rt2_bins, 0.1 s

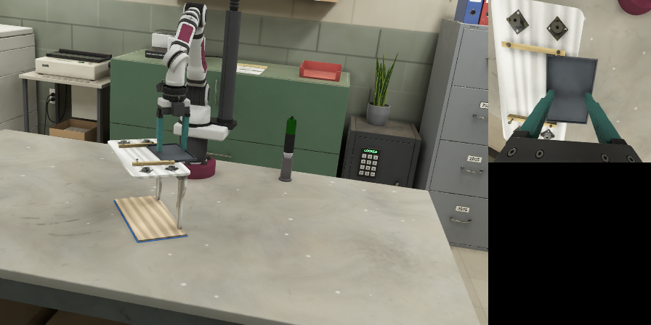R 392 42 213, 0 0 -100, -63 78 0, 60. Camera 1778 473 669, -94 -15 -32, -19 98 9

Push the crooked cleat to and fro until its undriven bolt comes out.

0 128 128 126 128 128 128 63
